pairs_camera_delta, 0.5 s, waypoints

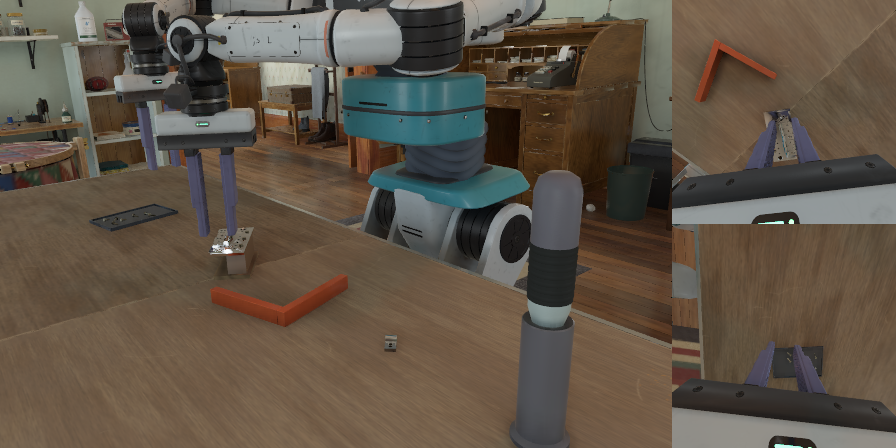R -335 -121 1095, 5 95 30, -81 21 -55, 35. L -172 3 821, 4 95 31, -100 4 1, 29. Base. Camera 323, -5 -95 -30

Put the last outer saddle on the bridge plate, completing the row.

R: position x=+0 y=+0 z=+0 | L: position x=+6 y=-7 z=-9 rotation rx=-0.1 ry=-1.9 rz=-0.6 grip=+5 | base forward=+0 left=+0 turn_left=+0.0
